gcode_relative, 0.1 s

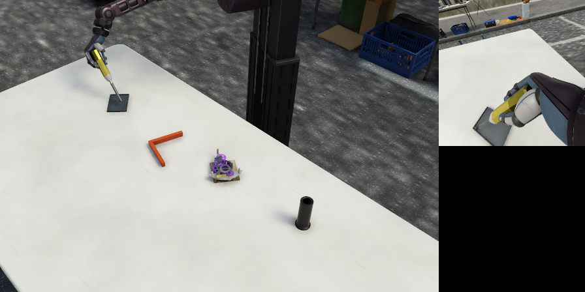R 588 -117 147, -16 69 -70, 95 -9 -31, 21, tips 12 13 105, 20 45 105, 4 48 105, -8 36 47, -18 35 42. Base. Camera 694 1565 1164, -25 -70 -66, -94 34 1

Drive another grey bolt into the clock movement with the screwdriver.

G91 G1 X2.1 Y2.9 Z2.8 A-0.5 B-1.0 C1.8 S5.8
